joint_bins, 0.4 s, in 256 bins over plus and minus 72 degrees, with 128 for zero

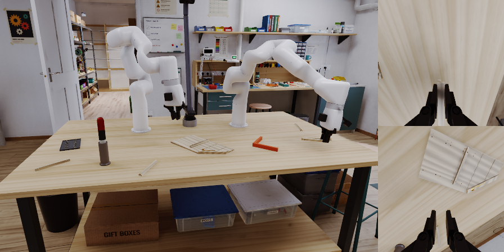R joints 59 -18 -32 141 -6 50 -111, 401 -145 945, 2 11 -99, 60 80 10, 18. L joints 4 39 -42 99 35 59 31, 552 603 832, -2 -11 -99, 99 -12 0, 12. Camera 1562 -283 1245, -94 17 -30, 17 98 0

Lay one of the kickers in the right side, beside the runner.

140 133 130 111 139 132 105 52 131 114 137 139 128 138 111 0
